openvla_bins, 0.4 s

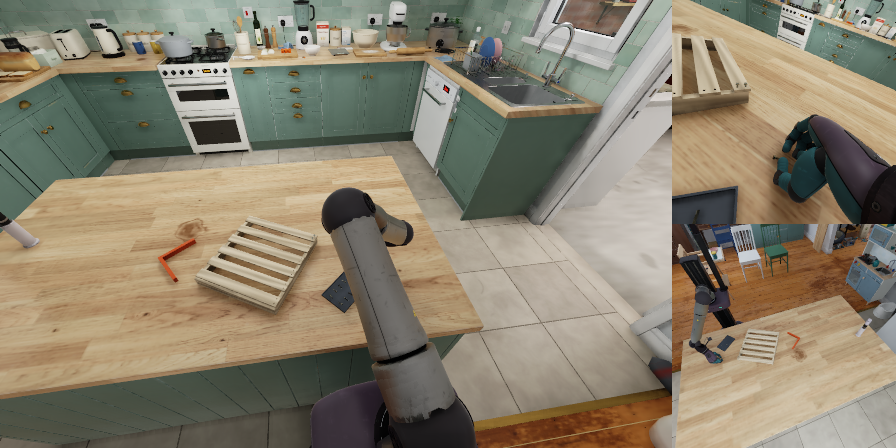R 66 100 972, -36 73 58, -36 -68 63, 1, tips 18 35 107, 19 59 108, 6 43 74, -10 40 66, -21 39 59. Base. Camera 767, 0 -70 -71

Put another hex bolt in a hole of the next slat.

121 134 129 128 127 127 3 128 128 128 128 128 128 128 128 128 128 128 128 128 128 128 128 128 128
